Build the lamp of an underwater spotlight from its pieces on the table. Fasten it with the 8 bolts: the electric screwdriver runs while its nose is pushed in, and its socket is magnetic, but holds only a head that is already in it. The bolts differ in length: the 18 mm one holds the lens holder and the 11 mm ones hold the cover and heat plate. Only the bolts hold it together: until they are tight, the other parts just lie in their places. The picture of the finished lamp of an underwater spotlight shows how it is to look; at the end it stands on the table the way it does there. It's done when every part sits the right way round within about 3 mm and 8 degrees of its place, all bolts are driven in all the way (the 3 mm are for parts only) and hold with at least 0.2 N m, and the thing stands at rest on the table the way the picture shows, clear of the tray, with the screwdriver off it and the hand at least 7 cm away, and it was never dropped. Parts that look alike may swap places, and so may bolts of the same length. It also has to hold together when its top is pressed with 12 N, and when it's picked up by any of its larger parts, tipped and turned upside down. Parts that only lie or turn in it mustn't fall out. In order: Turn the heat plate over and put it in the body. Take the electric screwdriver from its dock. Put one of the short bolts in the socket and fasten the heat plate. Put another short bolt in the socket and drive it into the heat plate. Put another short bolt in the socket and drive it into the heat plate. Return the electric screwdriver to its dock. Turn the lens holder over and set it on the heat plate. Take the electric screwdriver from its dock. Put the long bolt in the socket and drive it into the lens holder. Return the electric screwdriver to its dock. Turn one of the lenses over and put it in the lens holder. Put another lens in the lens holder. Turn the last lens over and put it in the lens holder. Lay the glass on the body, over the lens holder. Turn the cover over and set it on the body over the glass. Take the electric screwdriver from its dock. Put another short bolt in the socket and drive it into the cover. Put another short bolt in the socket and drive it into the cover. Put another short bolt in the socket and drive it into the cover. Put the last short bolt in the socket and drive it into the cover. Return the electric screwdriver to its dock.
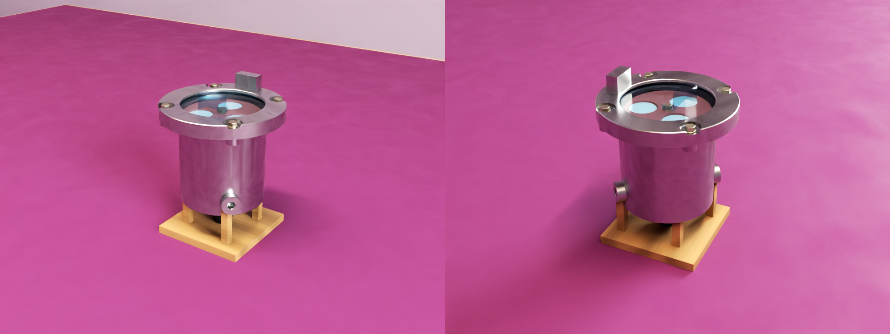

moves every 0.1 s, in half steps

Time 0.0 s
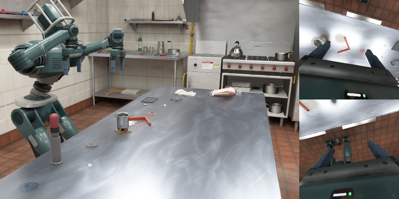C513 R398560638500600499467499406110e351538589 L451564692499600500534500594110e440523765

hold
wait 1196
R503512499500498500500
R509530499500496500494e488498497
R516554498500494500500e483494495
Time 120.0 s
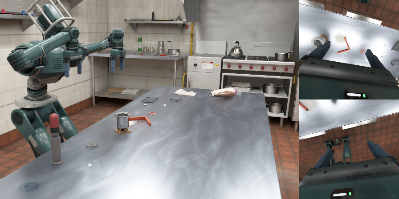C513 R399564638500600499468499405104e350538589 L451564692499600500534500594110e440523765

R521574496499492497491e485504494
R526590495499490497500 Le502496501
R528602494499488497495e499536497
R530602495499488497500
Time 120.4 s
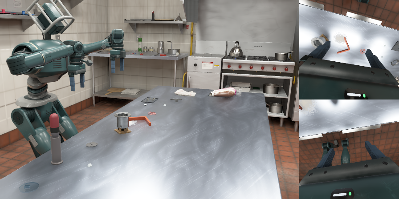C513 R404583637501600498476499403095e349543588 L451564692499600500534500594110e440523765

R530600495499488497496
R529604497498488499500
R532600496499490497496
R531600497499490497500
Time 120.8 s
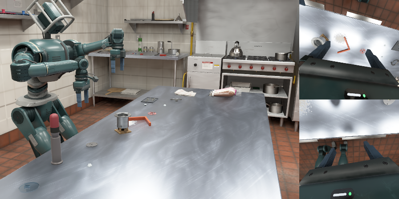C513 R411604636502600498484498401087e351550589 L451564692499600500534500594110e440522765

R527598496499488497496
R526590495499488497500e517530507
R521578496499492497500
R517556496501494498500
